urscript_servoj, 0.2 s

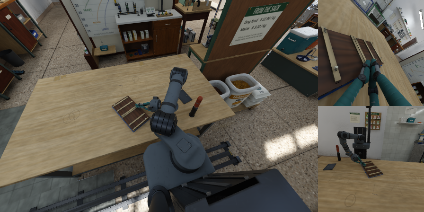R joints -25 61 75 127 67 86 -138, 534 178 53, 49 82 -30, 15 25 96, 5. Torso joints 714. Base. Camera 8 148 776, 54 -16 -83, -29 -96 0
servoj([-0.4446, 1.0586, 1.3166, 2.2128, 1.1747, 1.5040, -2.4140])
rq_move(246)
set_torso([0.714])
set_base([0.000, 0.000, 0.0000])

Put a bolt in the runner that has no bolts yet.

servoj([-0.4738, 1.0672, 1.3317, 2.2190, 1.1961, 1.5161, -2.4411])
rq_move(255)
